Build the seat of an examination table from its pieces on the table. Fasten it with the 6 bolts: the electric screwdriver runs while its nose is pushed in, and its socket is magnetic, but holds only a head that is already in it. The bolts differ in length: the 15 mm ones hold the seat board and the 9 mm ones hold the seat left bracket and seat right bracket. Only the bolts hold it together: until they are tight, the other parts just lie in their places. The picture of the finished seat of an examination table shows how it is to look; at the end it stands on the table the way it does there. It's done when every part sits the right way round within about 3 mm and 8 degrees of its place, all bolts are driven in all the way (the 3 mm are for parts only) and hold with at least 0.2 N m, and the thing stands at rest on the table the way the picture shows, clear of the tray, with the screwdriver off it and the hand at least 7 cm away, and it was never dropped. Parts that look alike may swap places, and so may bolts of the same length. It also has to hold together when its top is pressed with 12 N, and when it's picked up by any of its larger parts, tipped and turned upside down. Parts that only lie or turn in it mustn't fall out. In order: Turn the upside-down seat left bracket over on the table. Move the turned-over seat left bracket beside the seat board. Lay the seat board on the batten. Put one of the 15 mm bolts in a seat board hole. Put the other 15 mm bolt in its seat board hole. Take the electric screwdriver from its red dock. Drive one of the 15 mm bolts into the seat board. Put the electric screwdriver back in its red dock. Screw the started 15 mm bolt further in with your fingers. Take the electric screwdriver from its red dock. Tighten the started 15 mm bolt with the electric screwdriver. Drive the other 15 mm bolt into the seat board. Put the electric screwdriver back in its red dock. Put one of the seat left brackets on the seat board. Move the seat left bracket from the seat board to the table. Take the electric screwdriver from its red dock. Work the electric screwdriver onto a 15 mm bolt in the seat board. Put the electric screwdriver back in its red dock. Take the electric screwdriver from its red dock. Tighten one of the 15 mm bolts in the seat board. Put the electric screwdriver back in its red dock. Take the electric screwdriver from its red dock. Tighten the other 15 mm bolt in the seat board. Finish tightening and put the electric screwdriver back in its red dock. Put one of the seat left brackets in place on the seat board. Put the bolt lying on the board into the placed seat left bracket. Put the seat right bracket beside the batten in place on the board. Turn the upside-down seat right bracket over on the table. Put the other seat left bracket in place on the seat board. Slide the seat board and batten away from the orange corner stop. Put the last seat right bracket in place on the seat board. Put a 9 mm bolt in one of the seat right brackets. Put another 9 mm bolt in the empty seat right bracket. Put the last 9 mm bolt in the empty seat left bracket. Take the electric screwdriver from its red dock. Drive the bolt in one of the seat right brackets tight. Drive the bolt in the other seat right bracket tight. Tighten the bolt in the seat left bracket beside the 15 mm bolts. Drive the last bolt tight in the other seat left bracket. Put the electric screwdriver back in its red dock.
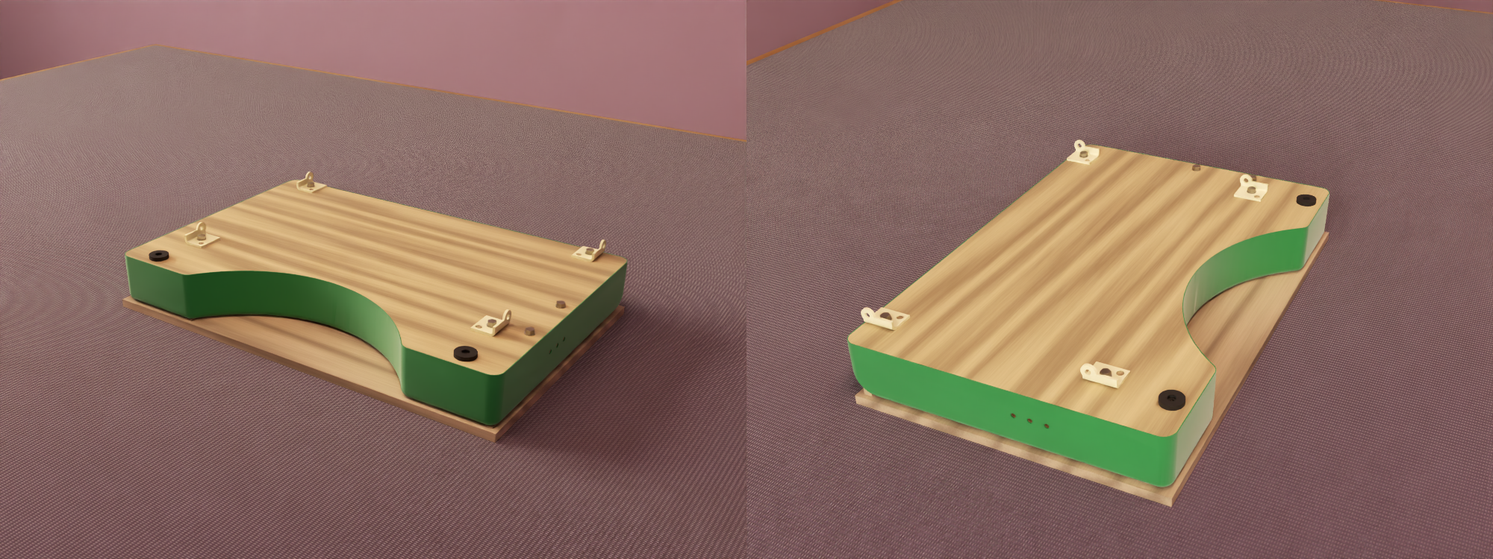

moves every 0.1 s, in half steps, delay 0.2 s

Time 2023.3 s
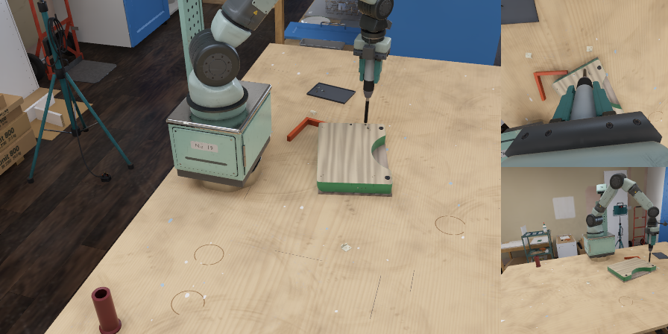C536 R577698629501600503591500458032e527584594

hold
hold
hold
hold
hold
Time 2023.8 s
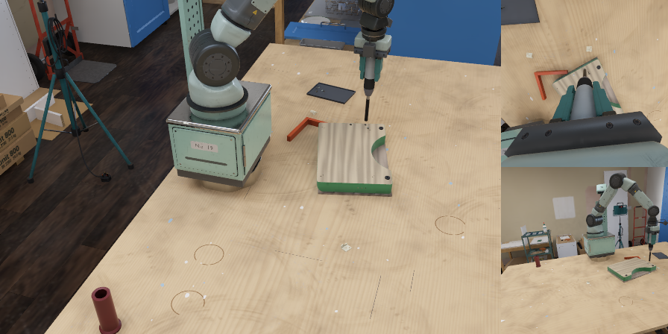C536 R577697629501600503591500458032e526583594

hold
hold
hold
hold
hold
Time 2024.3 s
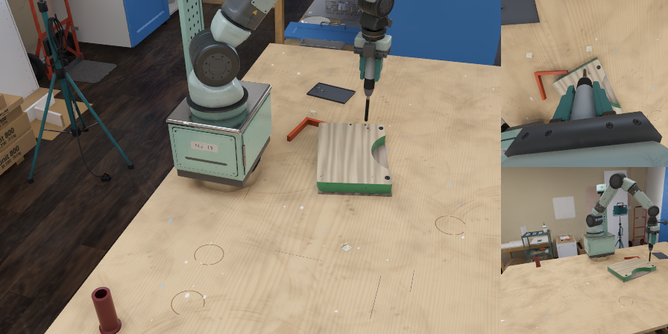C536 R577697629501600503591500458032e526583594

hold
hold
hold
hold
hold
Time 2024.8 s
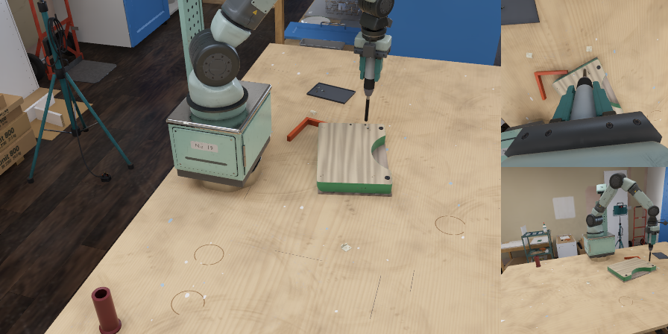C536 R577697629501600503591500458032e526583594

hold
hold
hold
hold
hold
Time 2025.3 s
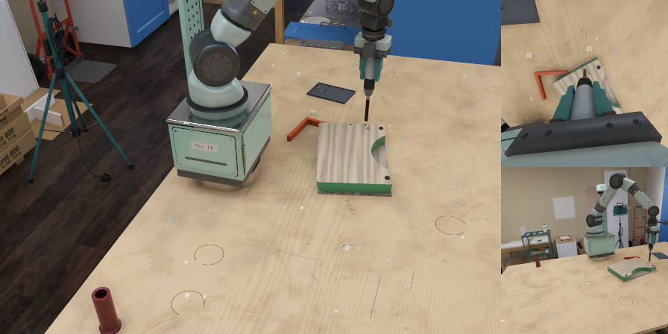C536 R577697629501600503591500458032e526583594

hold
hold
hold
hold
hold
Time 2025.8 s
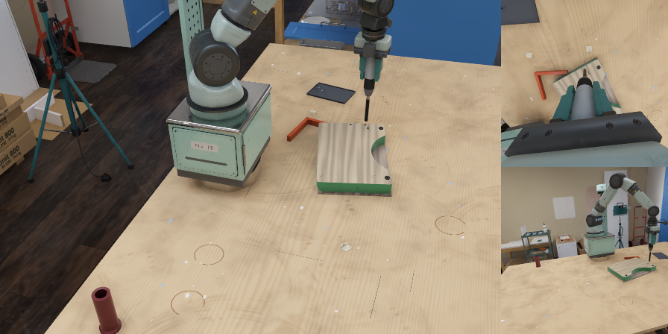C536 R577697629501600503591500458032e526583594

hold
hold
hold
hold
hold
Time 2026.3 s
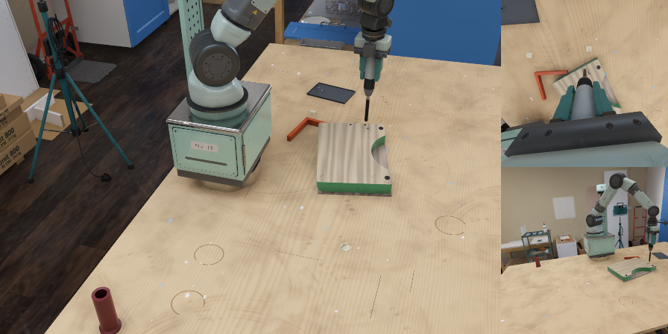C536 R577697629501600503591500458032e526583594

hold
hold
hold
hold
hold
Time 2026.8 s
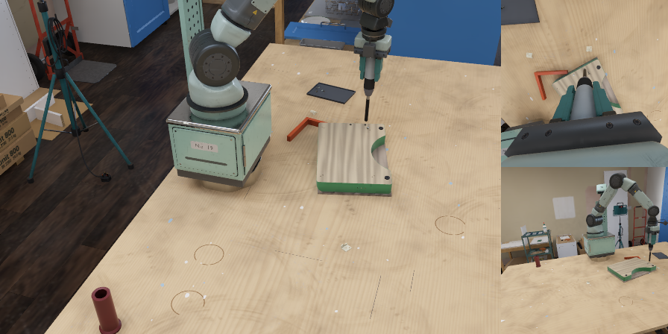C536 R577697629501600503591500458032e526583594

hold
hold
hold
hold
hold
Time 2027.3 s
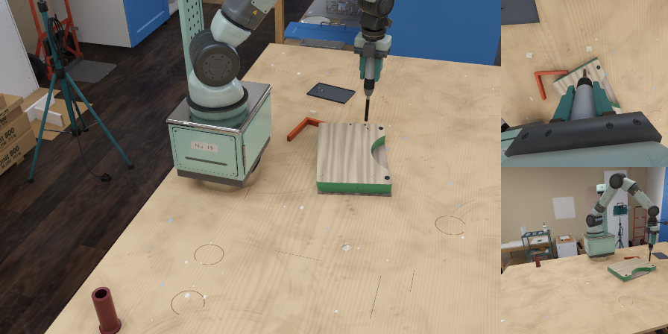C536 R577697629501600503591500458032e526583594

hold
hold
hold
hold
hold
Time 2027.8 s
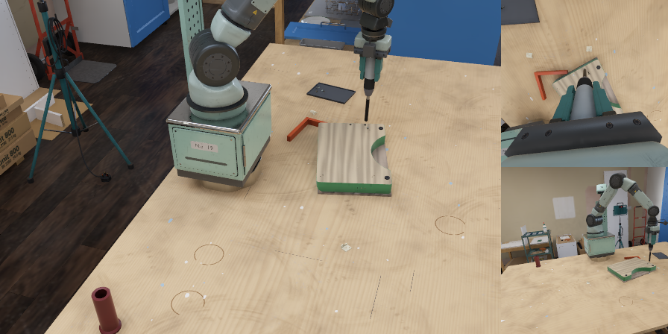C536 R577697629501600503591500458032e526583594

hold
hold
hold
hold
hold
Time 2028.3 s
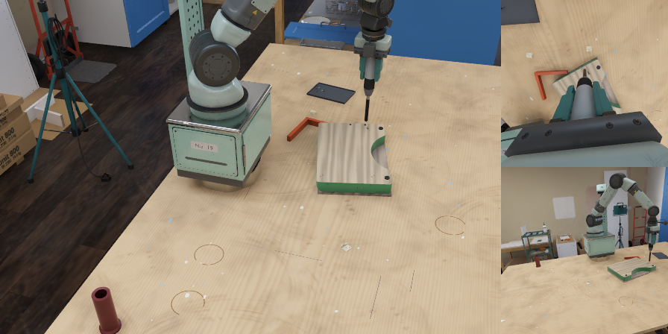C536 R577697629501600503591500458032e526583594

hold
hold
hold
hold
hold
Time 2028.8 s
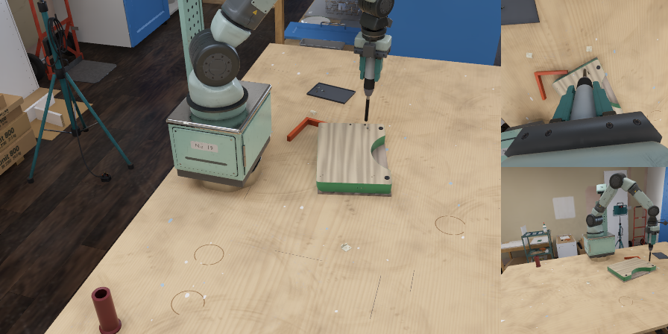C536 R577697629501600503591500458032e526583594

hold
hold
hold
hold
hold
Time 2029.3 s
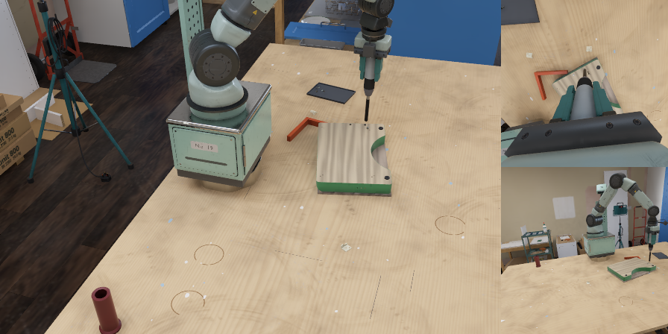C536 R577697629501600503591500458032e526583594

hold
hold
hold
hold
hold
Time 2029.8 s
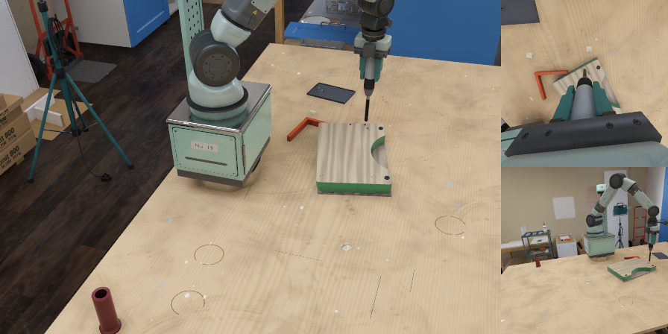C536 R577697629501600503591500458032e526583594

hold
hold
hold
hold
hold
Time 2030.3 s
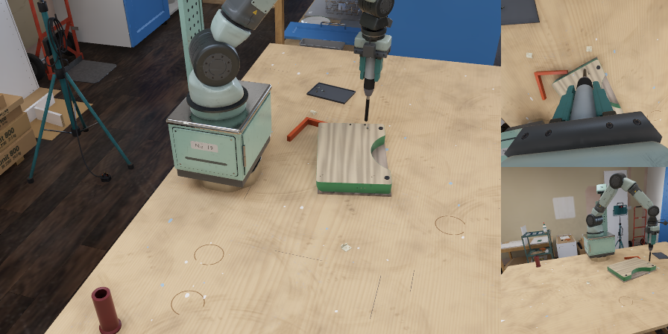C536 R577697629501600503591500458032e526583594

hold
hold
hold
hold
hold
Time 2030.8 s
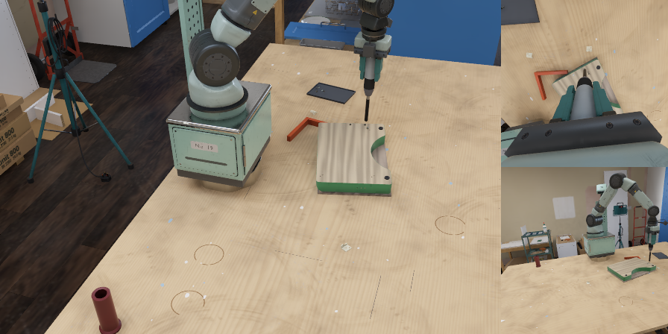C536 R577697629501600503591500458032e526583594

hold
hold
R493498498
R482498496
R469498492
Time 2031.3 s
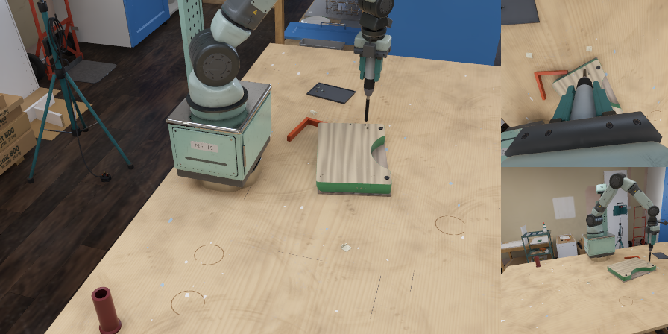C536 R577697628501600503591500458032e526583594

R463498490
R462498488
R459500487500500500500
R462500488
R467500490
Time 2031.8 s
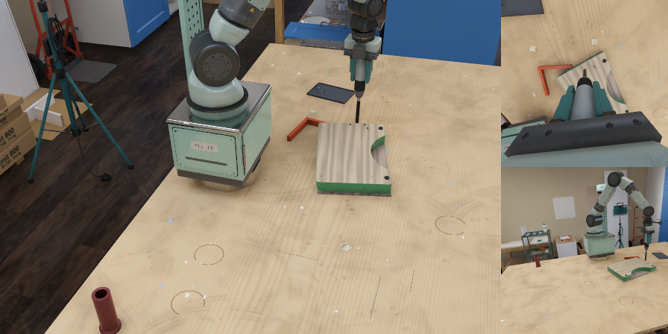C536 R568697626501600503591500458032e521579593

R476498493
R489498498
hold
hold
hold
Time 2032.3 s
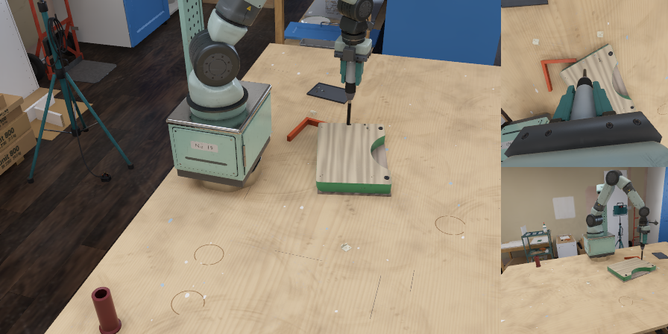C536 R563697625501600503591500458032e518577593

hold
hold
hold
hold
hold
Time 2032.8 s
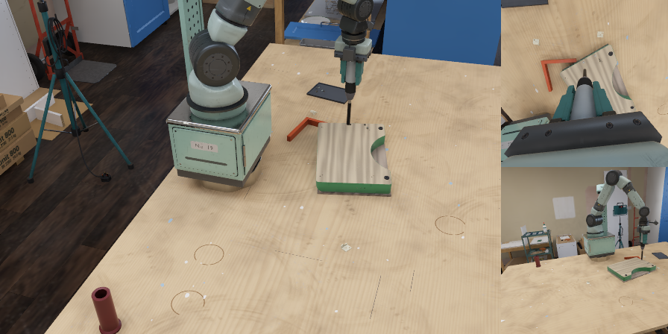C536 R563697625501600503591500458032e518577593

hold
hold
hold
hold
hold
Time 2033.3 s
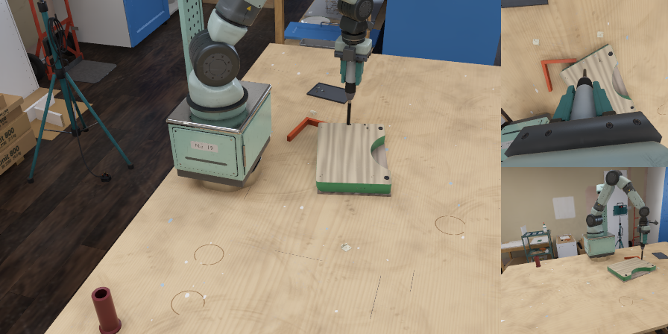C536 R563697625501600503591500458032e518577593

hold
hold
hold
hold
hold
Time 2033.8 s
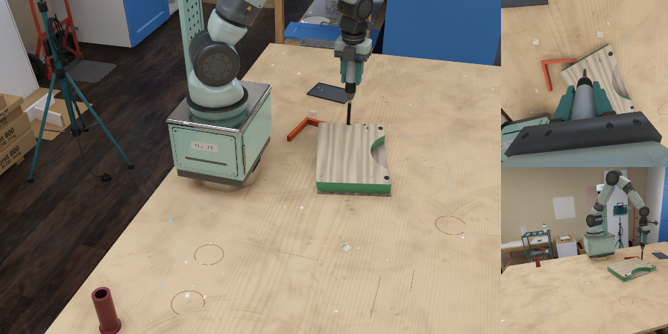C536 R563697625501600503591500458032e518577593

hold
hold
hold
hold
R499500498
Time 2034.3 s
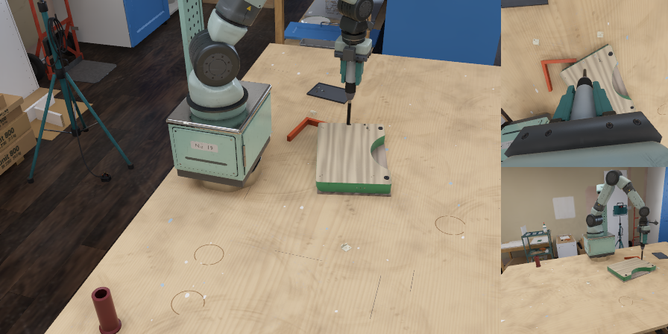C536 R563697625501600503591500458032e518577593

hold
hold
hold
hold
hold
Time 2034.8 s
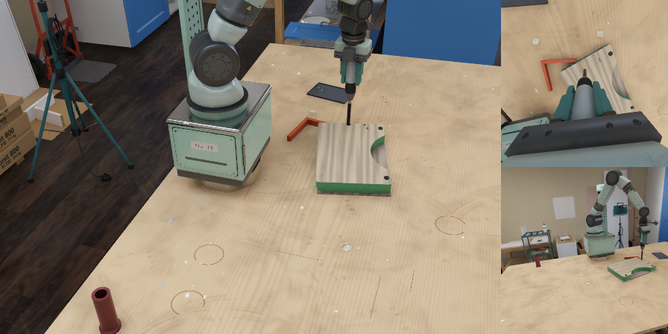C536 R563698624501600503591500458032e518577593

hold
hold
hold
hold
hold
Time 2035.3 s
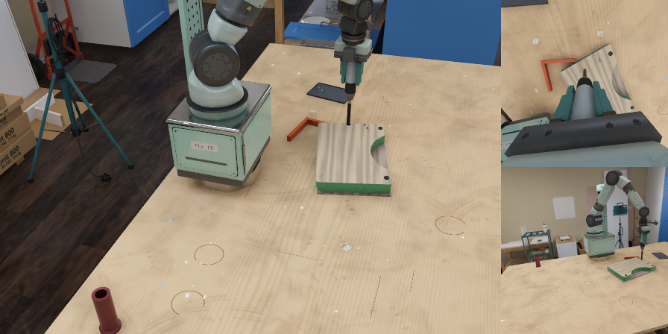C536 R563698624501600503591500458032e518577593

hold
hold
hold
hold
hold
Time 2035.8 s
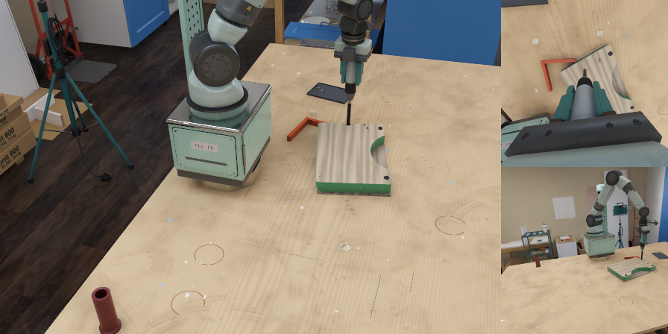C536 R563698624501600503591500458032e518577593

hold
hold
hold
hold
hold
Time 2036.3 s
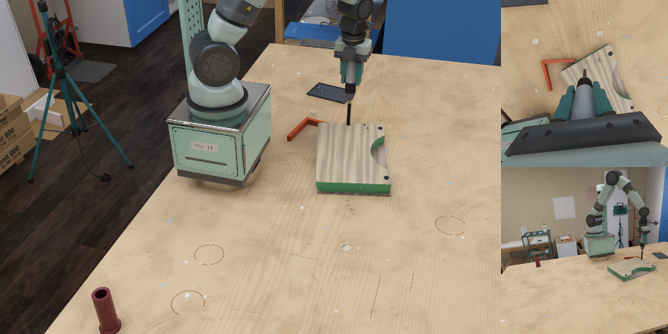C536 R563698624501600503591500458032e518577593

hold
R502498506
R505498515
R505498515
R503498509
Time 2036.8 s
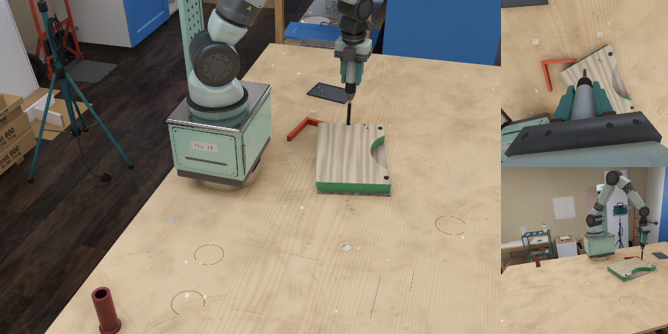C536 R563698626501600503591500458032e518577593

hold
hold
hold
hold
hold
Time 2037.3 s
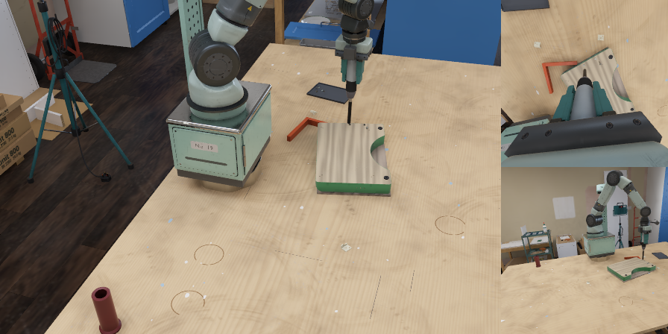C536 R564698627501600503591500458032e519578594

hold
hold
hold
hold
hold
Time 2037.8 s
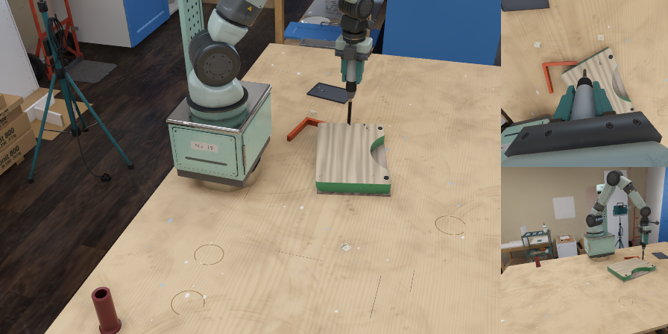C536 R564698627501600503591500458032e519578594

hold
hold
hold
hold
hold
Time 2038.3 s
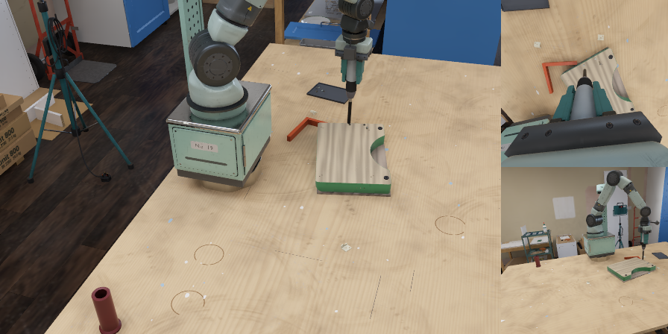C536 R564698627501600503591500458032e519578594

hold
hold
R499498503
hold
hold
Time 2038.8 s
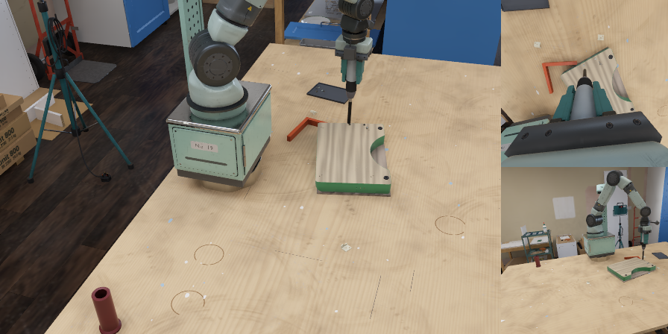C536 R563698627501600503591500458032e519578594

hold
hold
hold
hold
hold
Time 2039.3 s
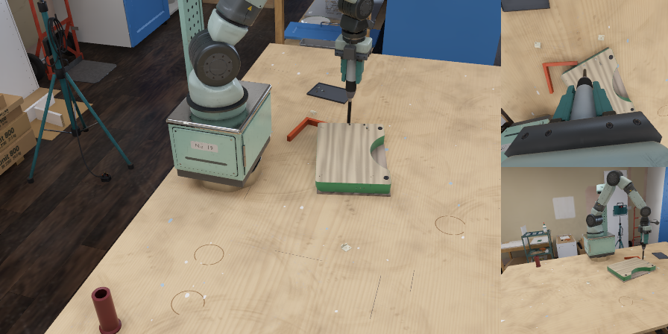C536 R563698627501600503591500458032e519578594

hold
hold
hold
hold
hold
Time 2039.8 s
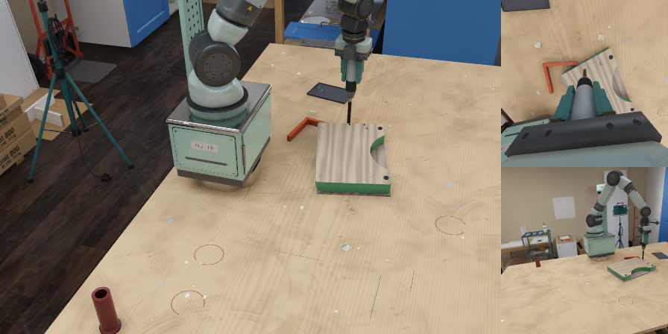C536 R563698627501600503591500458032e519578594

hold
hold
hold
hold
hold
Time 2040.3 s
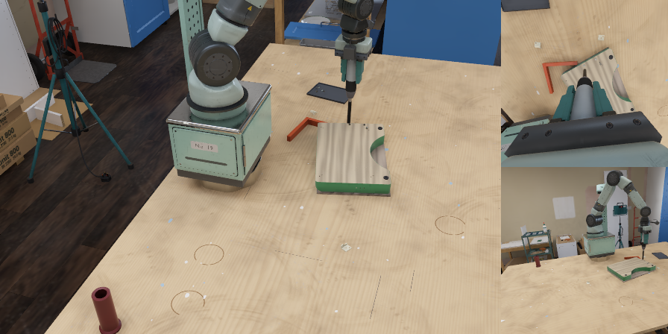C536 R563698627501600503591500458032e519578594

hold
hold
hold
hold
hold
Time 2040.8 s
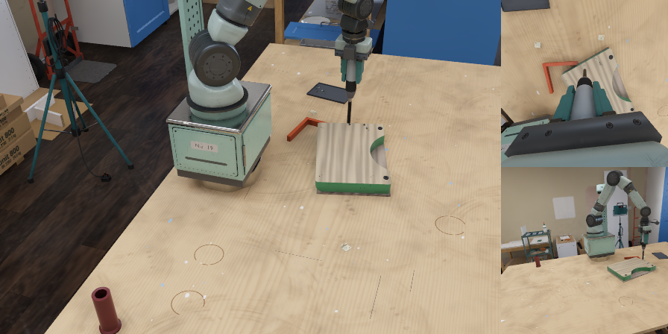C536 R563698627501600503591500458032e519578594

hold
hold
hold
hold
hold
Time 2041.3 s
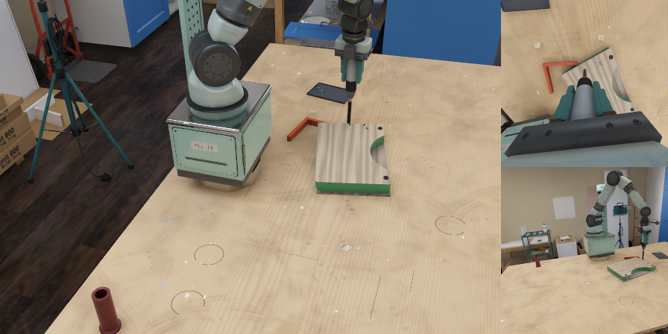C536 R563698627501600503591500458032e519578594

hold
hold
hold
hold
hold
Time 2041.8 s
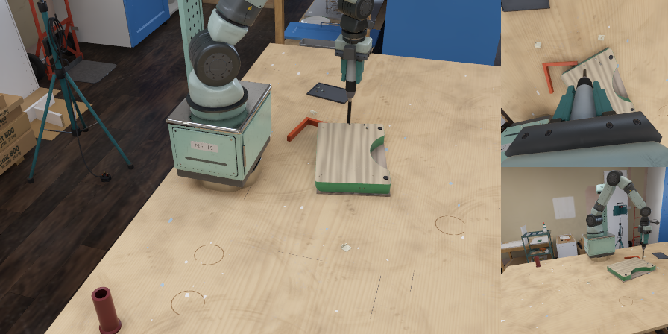C536 R563698627501600503591500458032e519578594

hold
hold
hold
hold
hold
